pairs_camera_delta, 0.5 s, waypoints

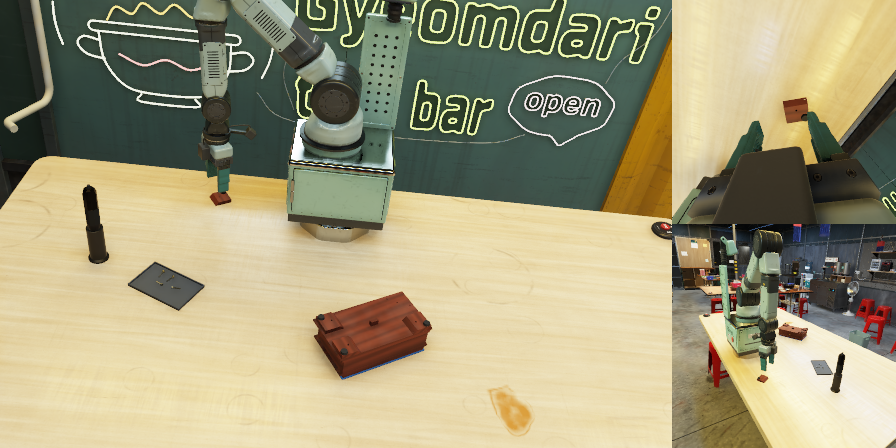R -312 -117 1857, -9 79 61, -50 -56 66, 64. Camera 1917, 9 -79 -61

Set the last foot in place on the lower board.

position x=+1 y=+12 z=+41 rotation rx=+0.4 ry=+0.1 rz=+0.0
